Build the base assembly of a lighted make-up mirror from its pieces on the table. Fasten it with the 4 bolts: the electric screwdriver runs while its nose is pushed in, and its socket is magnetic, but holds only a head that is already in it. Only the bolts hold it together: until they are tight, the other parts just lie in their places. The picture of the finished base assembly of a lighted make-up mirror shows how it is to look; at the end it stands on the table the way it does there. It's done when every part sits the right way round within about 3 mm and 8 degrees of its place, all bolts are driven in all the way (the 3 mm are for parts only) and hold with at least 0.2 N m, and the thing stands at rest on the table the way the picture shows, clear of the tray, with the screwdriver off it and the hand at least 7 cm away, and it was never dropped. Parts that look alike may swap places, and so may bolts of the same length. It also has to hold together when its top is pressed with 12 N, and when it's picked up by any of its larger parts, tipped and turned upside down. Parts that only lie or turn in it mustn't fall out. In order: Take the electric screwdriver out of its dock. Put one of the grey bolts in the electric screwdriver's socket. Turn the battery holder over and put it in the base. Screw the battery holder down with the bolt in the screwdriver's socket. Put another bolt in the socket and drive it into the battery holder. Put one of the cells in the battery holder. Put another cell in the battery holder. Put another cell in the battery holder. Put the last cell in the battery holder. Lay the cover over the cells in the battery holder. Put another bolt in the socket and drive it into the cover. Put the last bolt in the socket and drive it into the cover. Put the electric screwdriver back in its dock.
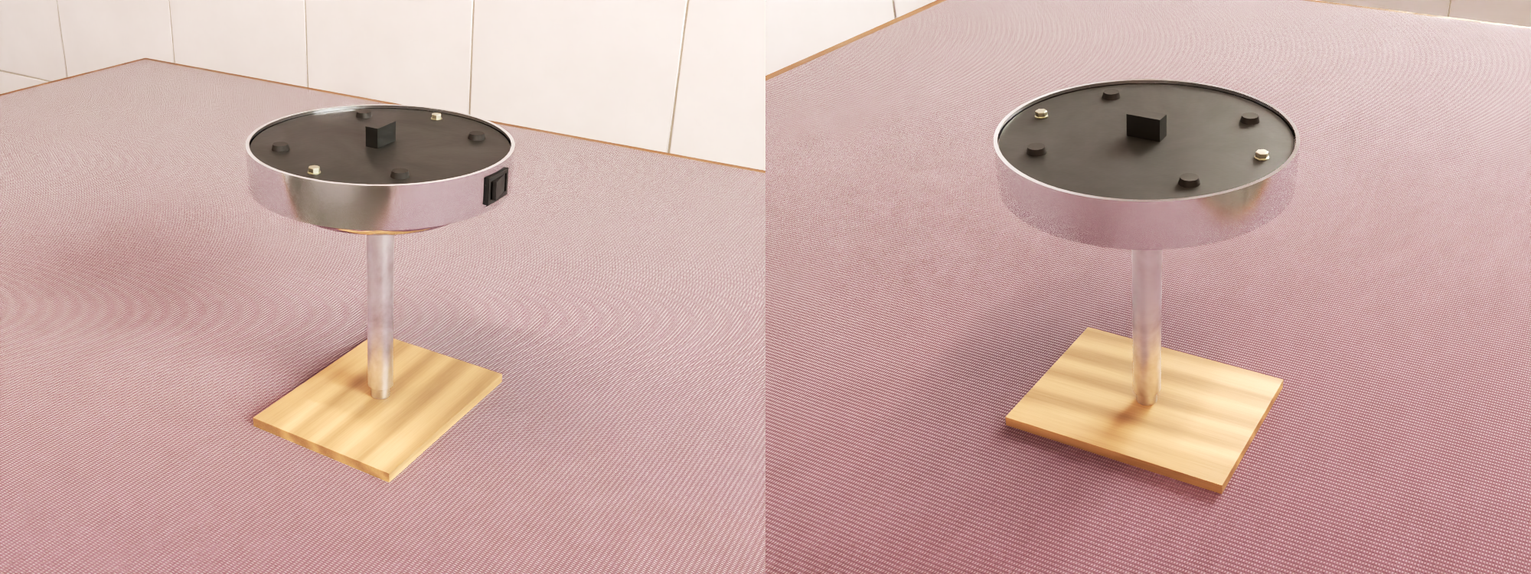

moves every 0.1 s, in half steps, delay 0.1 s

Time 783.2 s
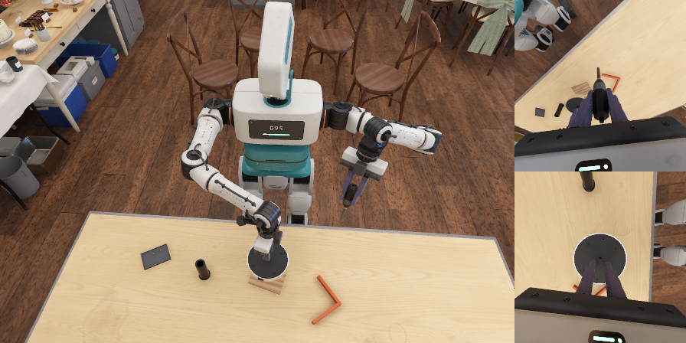C551 R503767370499600501536500593022e445698416 L570723397484595475583500444030e640701442

hold
hold
hold
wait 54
R490500504500504500500
R469500507500510500500
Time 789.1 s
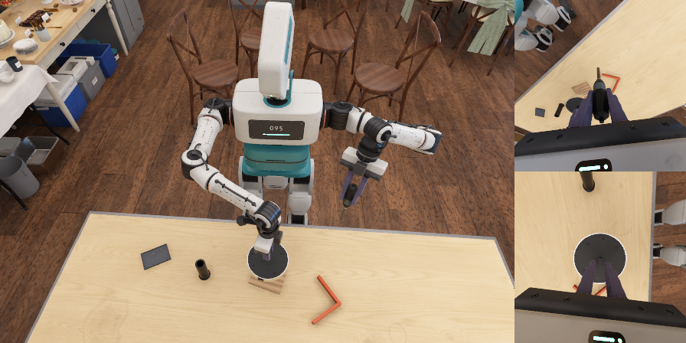C551 R503767370499600501536500593022e445698416 L570723397484595475583500444030e640701442

R445502510500518500503
R422504515500524500500
R409508517500528500497e417496526
R406512516500532500500
R407514518500532500493
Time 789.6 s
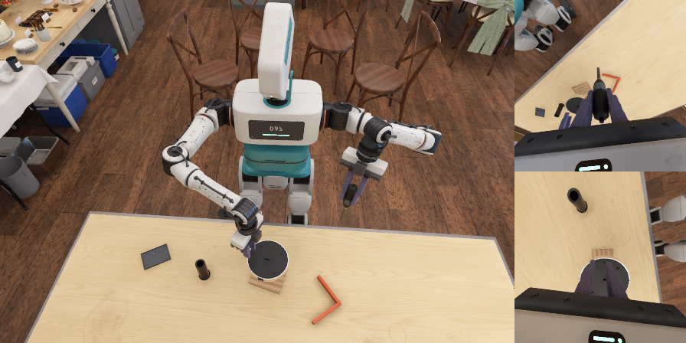C551 R485768374499600500555500584025e429697420 L570723397483595475583500444030e640701442

R405516517500530500500
R404522515503530501493e433506537
R410526514503532501500
R414532513501532502500
R414534513500532500500
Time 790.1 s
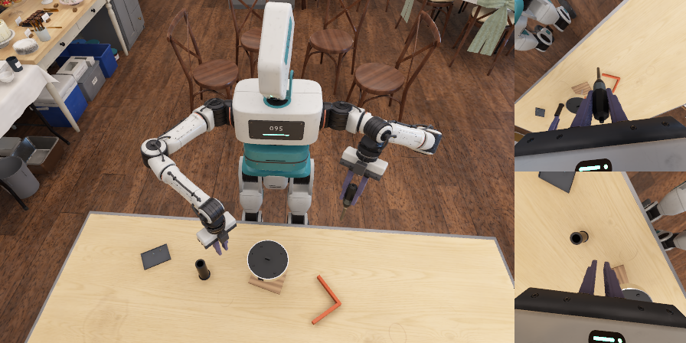C551 R460774378499600501577500563017e409699430 L570723397484595475583500444030e640701442

R411534513500532500500
R411536513500530500500e457512541
R410538511501530502497
R412540510500530500500
R411542513500532500505
